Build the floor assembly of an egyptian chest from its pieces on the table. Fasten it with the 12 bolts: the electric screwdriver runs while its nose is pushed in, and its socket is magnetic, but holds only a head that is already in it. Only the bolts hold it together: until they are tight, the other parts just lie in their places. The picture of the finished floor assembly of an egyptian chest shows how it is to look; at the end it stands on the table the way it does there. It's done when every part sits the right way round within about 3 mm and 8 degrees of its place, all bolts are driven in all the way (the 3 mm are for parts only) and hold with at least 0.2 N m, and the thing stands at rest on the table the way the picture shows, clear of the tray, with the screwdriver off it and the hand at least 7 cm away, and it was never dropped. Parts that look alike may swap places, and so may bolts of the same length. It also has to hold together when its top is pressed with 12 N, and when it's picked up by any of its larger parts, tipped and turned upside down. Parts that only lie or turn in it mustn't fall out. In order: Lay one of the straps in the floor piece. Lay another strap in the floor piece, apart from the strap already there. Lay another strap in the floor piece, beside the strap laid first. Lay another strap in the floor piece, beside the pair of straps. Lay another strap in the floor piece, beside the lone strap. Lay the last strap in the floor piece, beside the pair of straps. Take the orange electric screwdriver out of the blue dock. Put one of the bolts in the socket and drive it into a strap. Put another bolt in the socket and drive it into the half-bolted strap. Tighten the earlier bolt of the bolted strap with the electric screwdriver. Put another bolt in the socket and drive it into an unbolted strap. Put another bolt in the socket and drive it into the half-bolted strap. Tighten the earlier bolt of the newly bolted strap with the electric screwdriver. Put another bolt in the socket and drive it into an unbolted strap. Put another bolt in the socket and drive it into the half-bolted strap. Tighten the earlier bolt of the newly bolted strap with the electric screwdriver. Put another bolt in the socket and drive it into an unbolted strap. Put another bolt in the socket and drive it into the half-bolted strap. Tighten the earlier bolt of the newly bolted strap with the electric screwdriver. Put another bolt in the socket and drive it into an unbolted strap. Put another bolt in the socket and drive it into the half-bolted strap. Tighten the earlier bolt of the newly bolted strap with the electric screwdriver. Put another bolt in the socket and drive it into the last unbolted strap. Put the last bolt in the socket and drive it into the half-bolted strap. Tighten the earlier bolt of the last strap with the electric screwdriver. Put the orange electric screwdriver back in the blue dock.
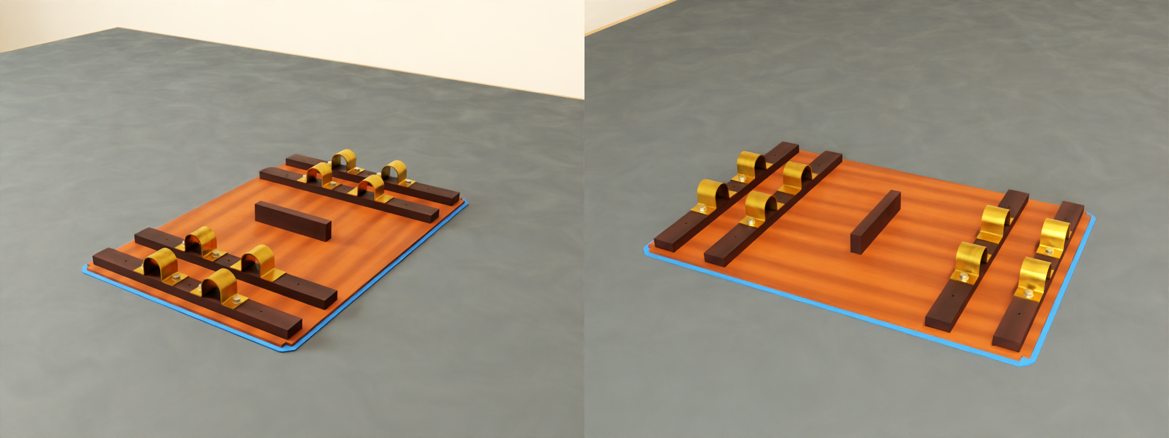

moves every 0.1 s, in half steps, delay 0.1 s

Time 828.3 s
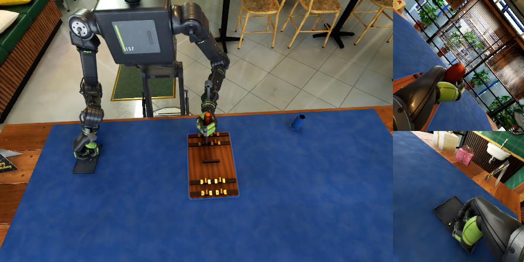C557 R374703345509597477407500462001t517535606i518559608m506544574r490540566l478539559e361683431 L495660349429496430430511570000t535436602i520463568m506464568r491468564l478470562e529677472

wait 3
Lr499488489l499490485
hold
hold
R499500499500502500500
R496502498500504500500
R494506497500506500500 Li500490490
R492512497500508500500
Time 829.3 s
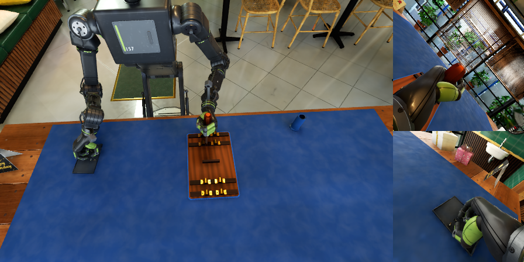C557 R374703345509597477407500464001t517535606i518559608m506544574r490540566l478539559e362683431 L495660349429496430430511570000t535436602i520463568m506464568r491468564l478470562e529677472

R493514496499508499500
R494512497 Li501490490
R496508498500502500500
R497506500
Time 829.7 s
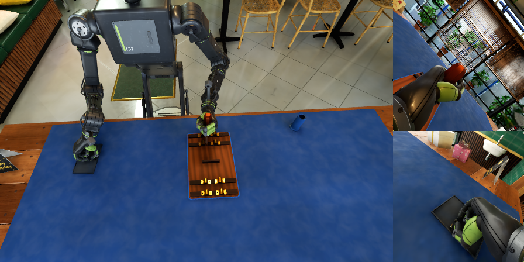C557 R372706344508597477405500468001t517535606i518559608m506544574r490540566l478539559e363683431 L495660349429496430430511570000t535436602i519462568m506464568r491468564l478470562e529677472

Lm499490490
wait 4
Li502491489
hold
hold
Ll500489484
R500500500
R500502500 Lm500490491
hold
R499504501
